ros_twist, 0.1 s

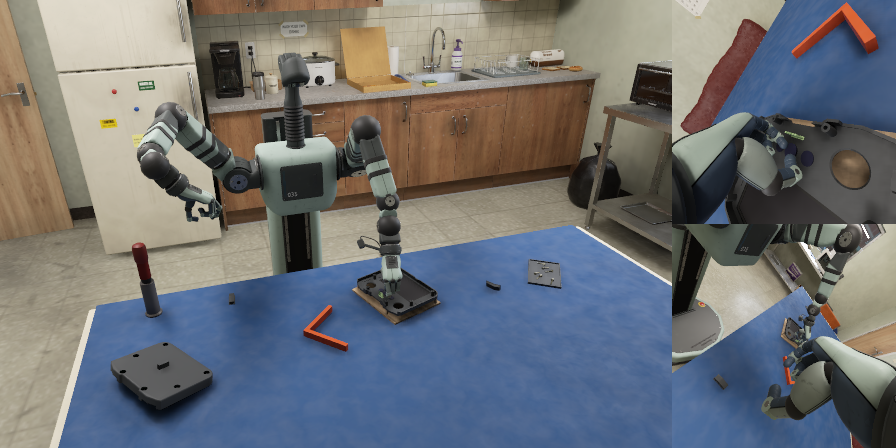R 413 -331 1037, 0 0 -100, 0 100 0, 18, tips 14 18 90, 14 60 92, 6 36 62, -8 34 55. L 554 153 786, 0 0 -100, -98 22 0, 5, tips 14 -26 91, 15 -50 92, 6 -38 54, -8 -35 49. Base. Camera 1679 -290 1615, -87 23 -44, 27 96 -3

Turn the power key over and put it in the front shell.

right_twist: {linear: {x: 0.000, y: 0.000, z: 0.000}, angular: {x: 0.00, y: 0.00, z: 0.00}}
right_gripper: {position: 0.018}
right_thumb: {thumb_x: 0.000, thumb_y: 0.000, thumb_z: 0.000}
right_index: {index_x: 0.000, index_y: 0.000, index_z: 0.000}
right_middle: {middle_x: 0.000, middle_y: 0.000, middle_z: 0.000}
right_ring: {ring_x: 0.000, ring_y: 0.000, ring_z: 0.000}
left_twist: {linear: {x: 0.000, y: 0.000, z: 0.000}, angular: {x: 0.00, y: 0.00, z: 0.00}}
left_gripper: {position: 0.000}
left_thumb: {thumb_x: 0.000, thumb_y: 0.000, thumb_z: 0.000}
left_index: {index_x: 0.000, index_y: 0.000, index_z: 0.000}
left_middle: {middle_x: 0.000, middle_y: 0.000, middle_z: 0.000}
left_ring: {ring_x: 0.000, ring_y: 0.000, ring_z: 0.000}
cmd_vel: {linear: {x: 0.000, y: 0.000}, angular: {z: 0.00}}
